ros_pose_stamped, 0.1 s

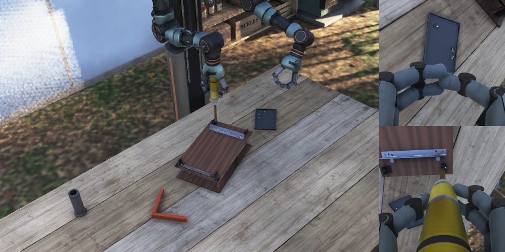R 362 -218 990, -1 2 -100, -93 -37 0, 23, tips 0 -21 145, 12 21 146, -12 19 146. L 430 107 895, 0 -56 -83, -62 -65 44, 0, tips 0 5 128, 12 -3 129, -12 -4 130. Base. Camera 1491 -1151 2012, -64 45 -63, 62 78 -8
right_pose: {position: {x: 0.3620, y: -0.2176, z: 0.9900}, orientation: {x: -0.826, y: 0.563, z: 0.009, w: 0.006}}
right_gripper: {position: 0.0233}
right_thumb: {thumb_x: 0.0000, thumb_y: -0.0205, thumb_z: 0.1446}
right_index: {index_x: 0.0115, index_y: 0.0212, index_z: 0.1465}
right_middle: {middle_x: -0.0115, middle_y: 0.0187, middle_z: 0.1462}
left_pose: {position: {x: 0.4304, y: 0.1074, z: 0.8953}, orientation: {x: 0.904, y: -0.313, z: 0.097, w: 0.276}}
left_gripper: {position: 0.0000}
left_thumb: {thumb_x: 0.0000, thumb_y: 0.0052, thumb_z: 0.1283}
left_index: {index_x: 0.0115, index_y: -0.0032, index_z: 0.1294}
left_middle: {middle_x: -0.0115, middle_y: -0.0042, middle_z: 0.1296}
base: {forward: 0.0000, left: 0.0000, turn_left: 0.000}

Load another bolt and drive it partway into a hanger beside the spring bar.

right_pose: {position: {x: 0.3620, y: -0.2173, z: 0.9899}, orientation: {x: -0.826, y: 0.563, z: 0.008, w: 0.006}}
right_gripper: {position: 0.0089}
right_thumb: {thumb_x: 0.0000, thumb_y: 0.0045, thumb_z: 0.1327}
right_index: {index_x: 0.0115, index_y: 0.0005, index_z: 0.1384}
right_middle: {middle_x: -0.0115, middle_y: -0.0014, middle_z: 0.1381}
left_pose: {position: {x: 0.4303, y: 0.1075, z: 0.8954}, orientation: {x: 0.904, y: -0.313, z: 0.097, w: 0.276}}
left_thumb: {thumb_x: 0.0000, thumb_y: 0.0044, thumb_z: 0.1279}
left_index: {index_x: 0.0115, index_y: -0.0033, index_z: 0.1289}
left_middle: {middle_x: -0.0115, middle_y: -0.0026, middle_z: 0.1286}
base: {forward: -0.0001, left: 0.0000, turn_left: 0.000}
